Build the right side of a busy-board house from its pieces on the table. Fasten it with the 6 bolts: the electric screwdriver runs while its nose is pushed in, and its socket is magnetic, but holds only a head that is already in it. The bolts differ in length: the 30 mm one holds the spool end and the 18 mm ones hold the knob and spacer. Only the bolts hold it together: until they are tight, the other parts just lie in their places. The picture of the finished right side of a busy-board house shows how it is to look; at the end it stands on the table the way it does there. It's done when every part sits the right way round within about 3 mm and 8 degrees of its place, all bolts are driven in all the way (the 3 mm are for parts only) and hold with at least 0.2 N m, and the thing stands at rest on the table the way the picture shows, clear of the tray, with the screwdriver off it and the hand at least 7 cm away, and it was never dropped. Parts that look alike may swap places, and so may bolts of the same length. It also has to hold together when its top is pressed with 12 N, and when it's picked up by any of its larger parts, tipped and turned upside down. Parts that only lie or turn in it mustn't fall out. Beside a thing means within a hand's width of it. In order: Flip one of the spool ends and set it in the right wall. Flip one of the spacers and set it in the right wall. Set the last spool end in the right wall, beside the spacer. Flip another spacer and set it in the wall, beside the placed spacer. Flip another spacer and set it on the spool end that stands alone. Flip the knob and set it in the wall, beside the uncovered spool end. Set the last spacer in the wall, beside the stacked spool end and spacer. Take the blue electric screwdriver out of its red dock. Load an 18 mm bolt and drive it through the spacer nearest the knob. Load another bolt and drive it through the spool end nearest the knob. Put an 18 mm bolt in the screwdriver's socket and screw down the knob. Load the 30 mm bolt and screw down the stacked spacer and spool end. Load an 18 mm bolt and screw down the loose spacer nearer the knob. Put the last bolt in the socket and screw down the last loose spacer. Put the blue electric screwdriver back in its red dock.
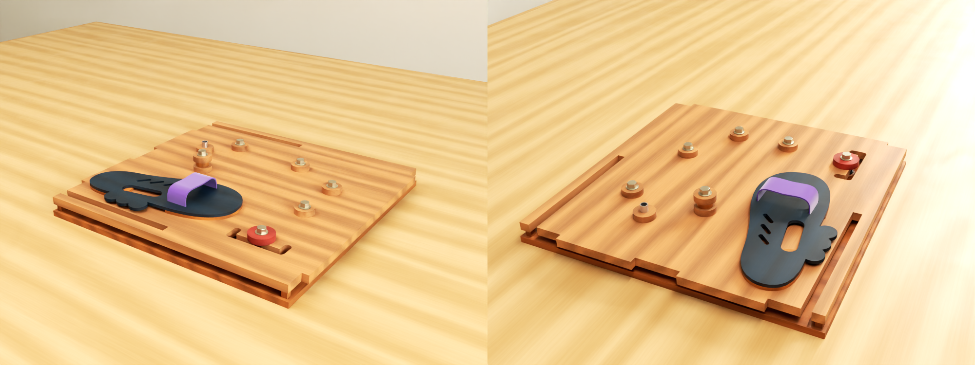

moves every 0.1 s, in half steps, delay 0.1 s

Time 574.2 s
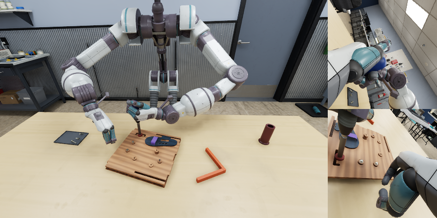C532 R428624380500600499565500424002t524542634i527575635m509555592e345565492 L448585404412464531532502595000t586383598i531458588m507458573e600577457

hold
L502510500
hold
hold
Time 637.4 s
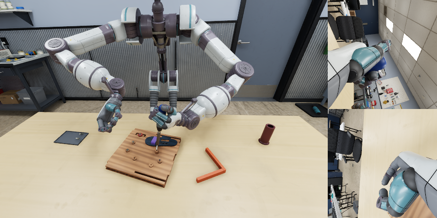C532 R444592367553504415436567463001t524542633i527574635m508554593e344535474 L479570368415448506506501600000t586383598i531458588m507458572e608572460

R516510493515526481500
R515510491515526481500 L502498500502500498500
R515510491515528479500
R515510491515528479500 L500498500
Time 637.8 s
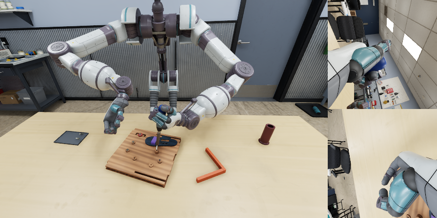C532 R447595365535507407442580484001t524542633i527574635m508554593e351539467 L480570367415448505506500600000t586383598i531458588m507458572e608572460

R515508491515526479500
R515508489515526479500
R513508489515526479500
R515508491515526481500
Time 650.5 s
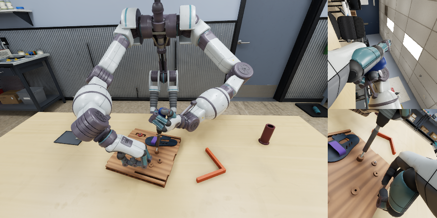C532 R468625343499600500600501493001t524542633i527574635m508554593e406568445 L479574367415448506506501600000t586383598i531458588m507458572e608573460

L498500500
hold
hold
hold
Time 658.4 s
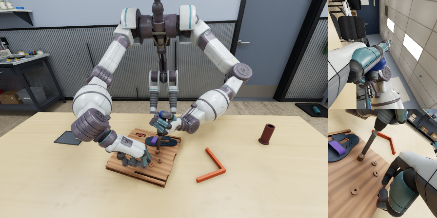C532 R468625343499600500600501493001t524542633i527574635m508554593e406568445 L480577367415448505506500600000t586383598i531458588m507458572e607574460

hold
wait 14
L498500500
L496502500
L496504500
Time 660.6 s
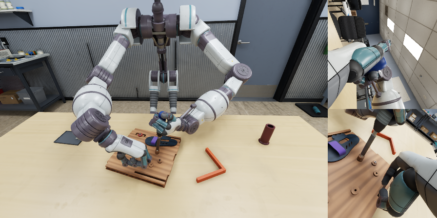C532 R468625343499600500600501493001t524542633i527574635m508554593e406568445 L479577367415448505506500600000t586383598i531458588m507458572e606575460

L502502498
L504502498
hold
L504502500
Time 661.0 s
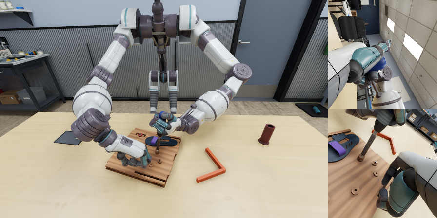C532 R468625343499600500600501493001t524542633i527574635m508554593e406568445 L480577367415448505506500600000t586383598i531458588m507458572e606575460

hold
L500502500500500498500
L494504500498500496500
L490504503498500494500
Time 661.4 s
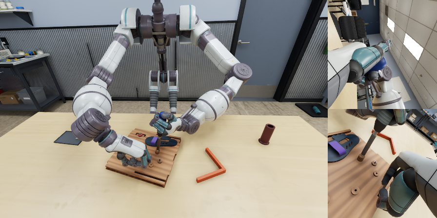C532 R468625343499600500600501493001t524542633i527574635m508554593e406568445 L479578367414449506506501600000t586383598i531458588m507458572e606574460

L490504503499500492500
L492504501500500494500
L490504501500500494500
L490504501500500494500
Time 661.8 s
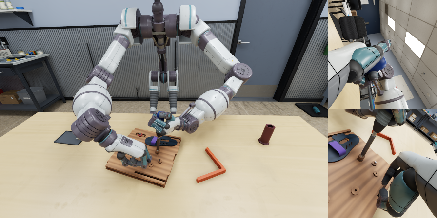C532 R468625343499600500600501493001t524542633i527574635m508554593e406568445 L477578368412453506506501600000t586383598i531458588m507458572e606574460

L490502501500500494500
L490502501500500494500
L490502501500500494500
L490502501
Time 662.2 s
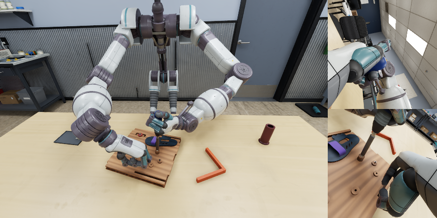C532 R468625343499600500600501493001t524542633i527574635m508554593e406568445 L475579368410457506506501600000t586383598i531458588m507458572e606574459

L490504501500500496500
L490504501500500494500
L490504501500500494500
L492504501500500496500
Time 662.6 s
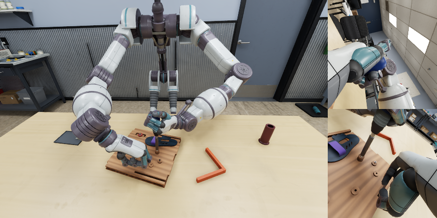C532 R468624343499600500600501493001t524542633i527574635m508554593e406568445 L472579368408460507506502600000t586383598i531458588m507458572e606574459

L492504503500500496500
hold
L498502500
hold
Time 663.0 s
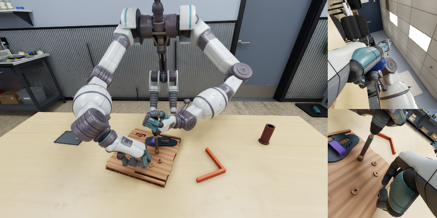C532 R468625343499600500600501493001t524542633i527574635m508554593e406568445 L471579369408462507506502600000t586383598i531458588m507458572e606574459

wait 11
L500504500
L500506500
L500508500
L500508500
L500508500
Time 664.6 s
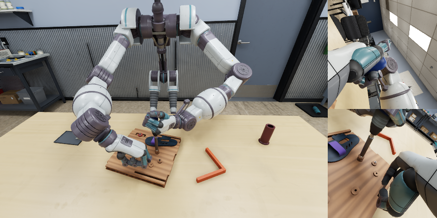C532 R468624343499600499600501493001t524542633i527574635m508554593e406568445 L471580369408463507506502600000t586383598i531458588m507458572e605574459

L500508500
hold
hold
L502506498500500502500
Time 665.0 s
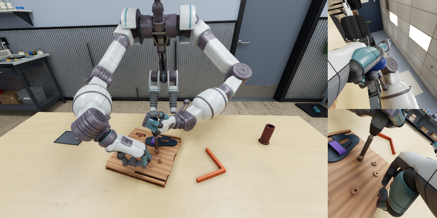C532 R468624343499600500600501493001t524542633i527574635m508554593e406568445 L471580369407463507507502600000t586383598i531458588m507458572e605574459

hold
L500506500
L502508500e493526517
hold
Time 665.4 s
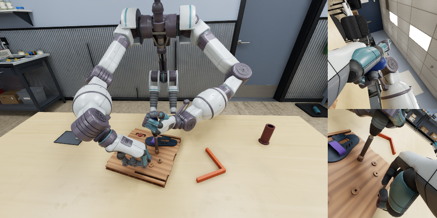C532 R468624343499600500600501493001t524542633i527574635m508554593e406568445 L470580369407463507506502600000t586383598i531458588m507458572e605576460

L502508500
L502506498
L502510498
hold
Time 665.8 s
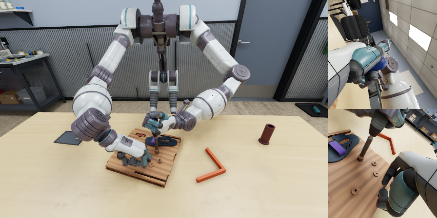C532 R468624343499600499600501493001t524542633i527574635m508554593e406568445 L471581369407463507506502600000t586383598i531458588m507458572e605577461

hold
L502508498
hold
L502510498
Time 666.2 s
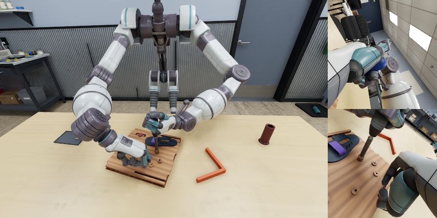C532 R468624343499600499600501493001t524542633i527574635m508554593e406568445 L471581369407463507506502600000t586383598i531458588m507458572e605577461

hold
L502508500
hold
L502508498
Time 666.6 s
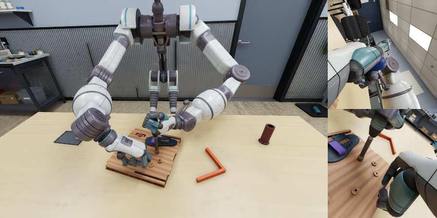C532 R468624343499600499600501493001t524542633i527574635m508554593e406568445 L471581369407463507506502600000t586383598i531458588m507458572e605577461

hold
L502510498
hold
hold
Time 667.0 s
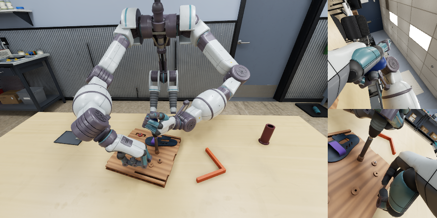C532 R468624343499600499600501493001t524542633i527574635m508554593e406568445 L470582369407463507506502600000t586383598i531458588m507458572e604577461

hold
hold
hold
hold
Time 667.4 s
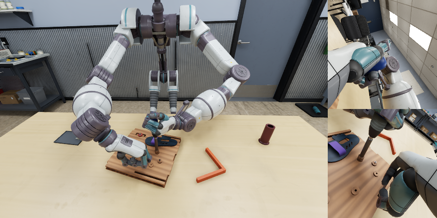C532 R468624343499600499600501493001t524542633i527574635m508554593e406568445 L470582369407463507506502600000t586383598i531458588m507458572e604577461

L502510498
hold
hold
hold
